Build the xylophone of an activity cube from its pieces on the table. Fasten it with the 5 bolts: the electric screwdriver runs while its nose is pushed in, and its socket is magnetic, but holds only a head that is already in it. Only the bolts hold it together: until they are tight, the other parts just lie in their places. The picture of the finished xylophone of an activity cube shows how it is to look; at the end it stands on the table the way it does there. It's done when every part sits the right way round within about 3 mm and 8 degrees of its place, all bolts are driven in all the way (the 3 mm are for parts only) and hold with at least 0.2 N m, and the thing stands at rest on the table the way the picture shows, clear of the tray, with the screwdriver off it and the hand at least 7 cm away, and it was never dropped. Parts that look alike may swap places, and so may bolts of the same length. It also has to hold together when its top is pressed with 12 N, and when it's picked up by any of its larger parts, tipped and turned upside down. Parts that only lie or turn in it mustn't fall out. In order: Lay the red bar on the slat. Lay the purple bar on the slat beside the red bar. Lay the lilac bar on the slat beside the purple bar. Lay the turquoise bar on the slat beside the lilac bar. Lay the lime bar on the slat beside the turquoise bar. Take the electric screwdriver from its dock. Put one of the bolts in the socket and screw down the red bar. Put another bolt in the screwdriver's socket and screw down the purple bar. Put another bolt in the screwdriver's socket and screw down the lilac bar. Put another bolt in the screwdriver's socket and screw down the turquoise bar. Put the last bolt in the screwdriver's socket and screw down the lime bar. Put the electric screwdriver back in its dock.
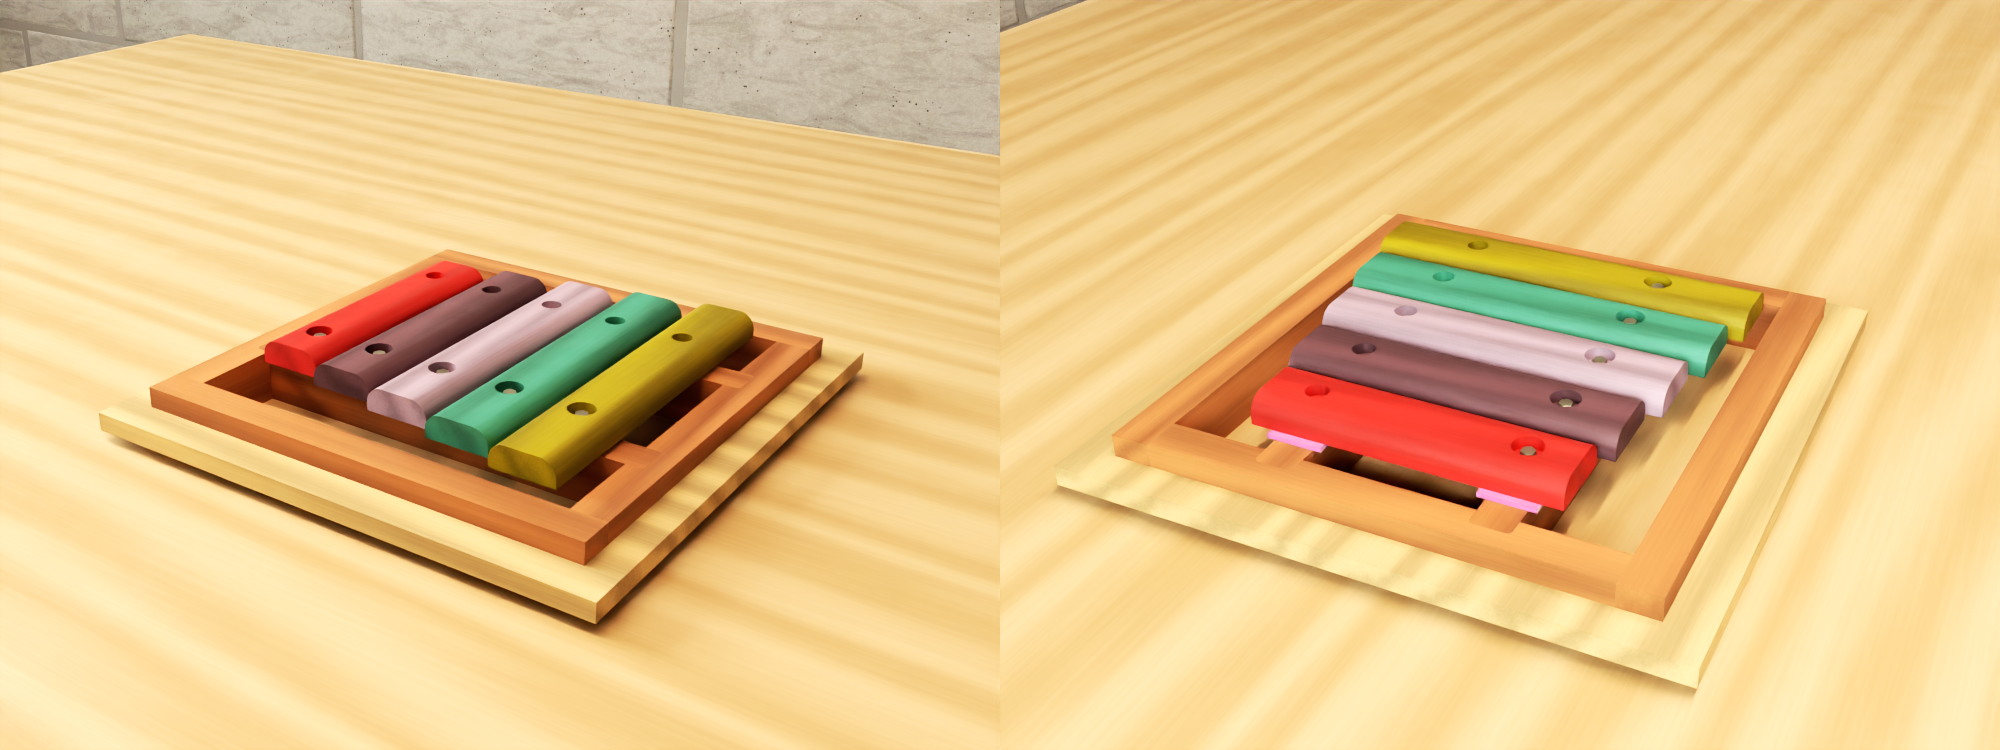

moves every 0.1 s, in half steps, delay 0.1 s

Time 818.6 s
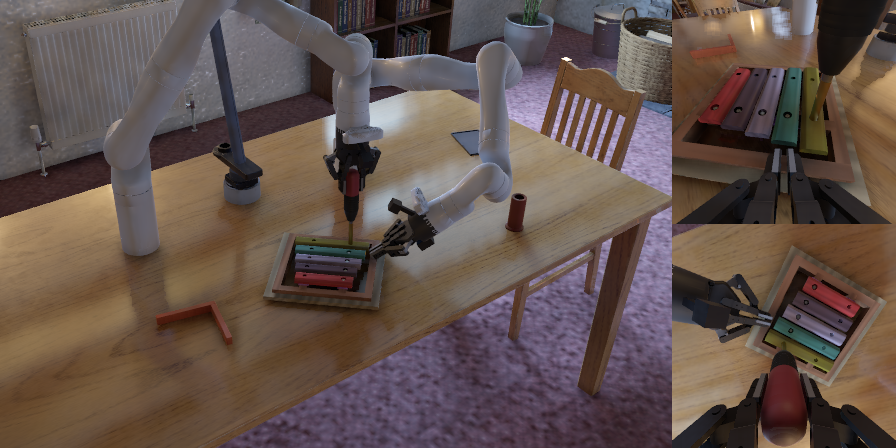C533 R512732639500600499406500467035e440622653 L527770630421561499499502600006e600679696

hold
R500512500
hold
hold
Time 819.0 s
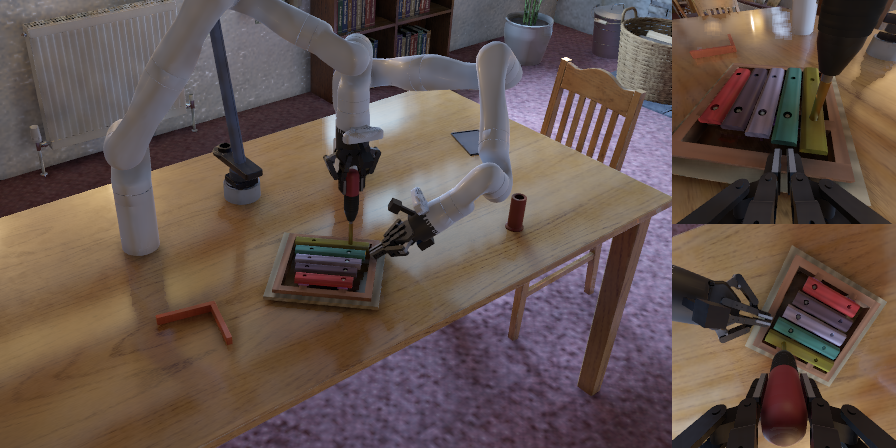C533 R512732639500600499406499467035e440622653 L527770630421561499499502600006e600679696

hold
hold
hold
R498512501500502500500
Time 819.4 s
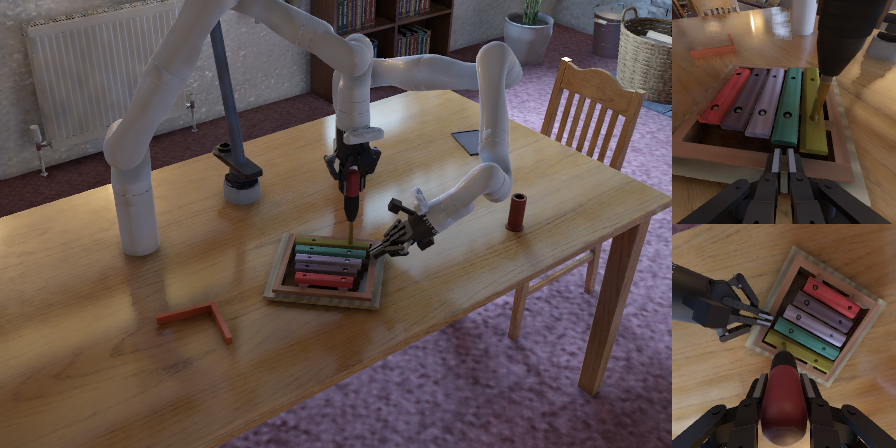C533 R512732639500600499406499466035e440622653 L527770630421561499499502600006e600679696

hold
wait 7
R498510501
R498506501
R498498501
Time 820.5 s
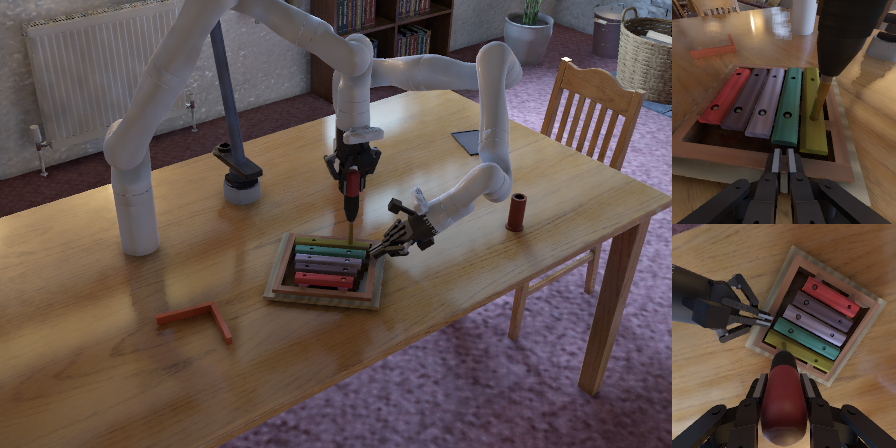C533 R512732639500600499406499466035e440622653 L527770630421561499499502600006e600679696

R498490501
R498482501
R498470501
R500462500
